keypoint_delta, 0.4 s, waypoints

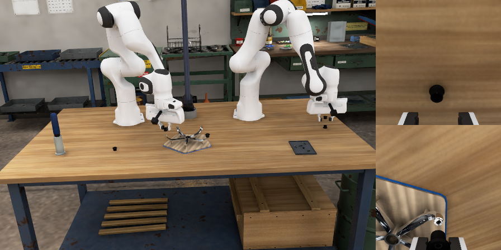R -137 635 1650, 0 100 0, -90 0 44, 22. L 711 682 1804, -1 100 0, -100 -1 -1, 42. Camera 1493, -1 36 93, 100 4 0

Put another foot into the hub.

R500500500481500509520500490 L500505500502501500502500500
